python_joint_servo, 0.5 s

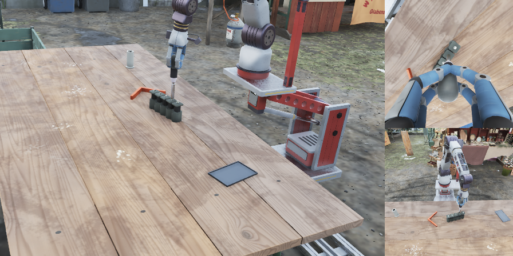R joints -20 22 105 -7 50 -26, 804 157 996, 8 -7 -99, 64 77 0, 0, tips 21 -2 141, 18 8 142, -18 9 144, -18 -13 146. Torso joints 380. Base. Camera 1535 1700 1544, -43 -79 -44, -89 44 7
arm.servo_j([-0.342, 0.386, 1.826, -0.123, 0.879, -0.459])
arm.gripper.move(0.000)
arm.move_thumb(0.021, -0.002, 0.141)
arm.move_index(0.018, 0.008, 0.142)
arm.move_middle(-0.018, 0.009, 0.144)
arm.move_ring(-0.018, -0.013, 0.146)
torso.move(0.380)
base.move(0.000, 0.000, 0.000)

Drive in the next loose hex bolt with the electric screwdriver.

arm.servo_j([-0.340, 0.382, 1.823, -0.121, 0.896, -0.463])
arm.move_thumb(0.018, 0.017, 0.128)
arm.move_index(0.018, -0.028, 0.117)
arm.move_middle(-0.018, -0.029, 0.116)
arm.move_ring(-0.018, 0.031, 0.115)
